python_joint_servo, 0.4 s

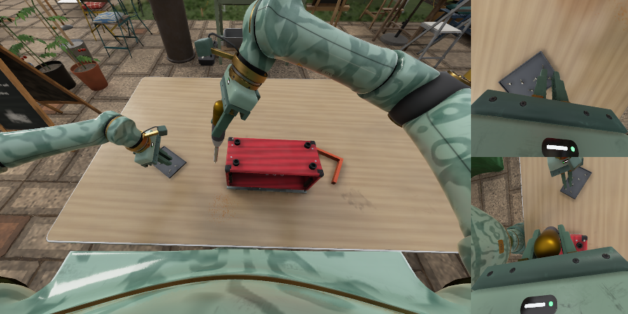R joints 90 21 -72 104 128 -94 14, 406 44 316, -15 49 -86, 99 13 -10, 34. L joints 77 61 -96 105 -113 63 -58, 454 258 79, 9 -31 -95, -99 -11 -6, 11. Torso joints 328. Base. Head 0 57. Camera 140 0 590, 54 0 -84, 0 -100 0
right.servo_j([1.563, 0.363, -1.256, 1.811, 2.227, -1.641, 0.248])
right.gripper.move(0.034)
left.servo_j([1.349, 1.059, -1.677, 1.826, -1.979, 1.094, -1.017])
left.gripper.move(0.011)
torso.move(0.328)
base.move(0.000, 0.000, 0.000)
head.move(0.000, 0.996)

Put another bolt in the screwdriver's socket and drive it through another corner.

right.servo_j([1.677, 0.375, -1.319, 1.955, 2.240, -1.749, 0.397])
right.gripper.move(0.024)
left.servo_j([1.428, 0.865, -1.825, 1.569, -2.108, 1.290, -1.289])
